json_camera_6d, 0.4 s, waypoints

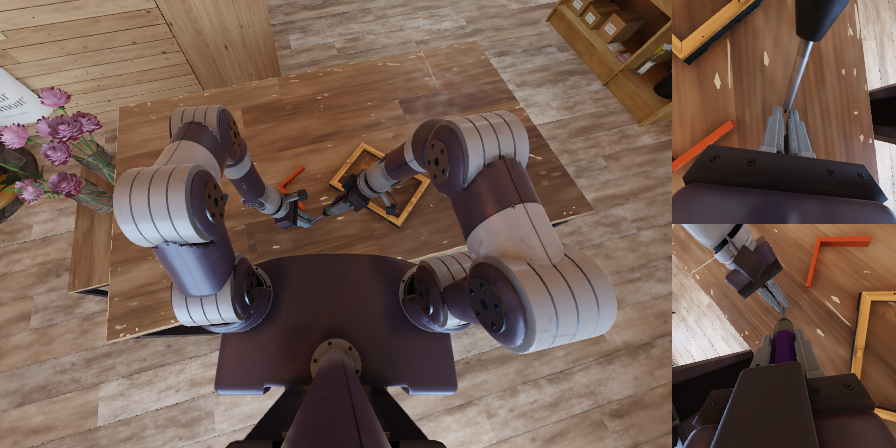R 8 -56 752, -56 31 77, 33 -77 55, 31. L -98 -7 873, 51 32 79, 1 93 -38, 9. Base. Head 0 68. Camera 886, 0 -37 -93
{"right": {"position": [0.008, -0.056, 0.752], "rotation": [-0.761, -0.559, -0.328, 0.327, -0.768, 0.550], "gripper": 0.031}, "left": {"position": [-0.098, -0.007, 0.873], "rotation": [0.857, -0.201, -0.474, 0.007, 0.925, -0.379], "gripper": 0.009}, "base": [0.000, 0.000, 0.000], "head": [-0.001, 1.185]}

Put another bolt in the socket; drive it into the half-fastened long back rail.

{"right": {"position": [0.016, -0.062, 0.741], "rotation": [-0.760, -0.559, -0.331, 0.327, -0.769, 0.550], "gripper": 0.000}, "left": {"position": [-0.098, -0.007, 0.873], "rotation": [0.857, -0.201, -0.474, 0.008, 0.926, -0.378], "gripper": 0.010}, "base": [0.000, 0.000, 0.000], "head": [0.000, 1.186]}
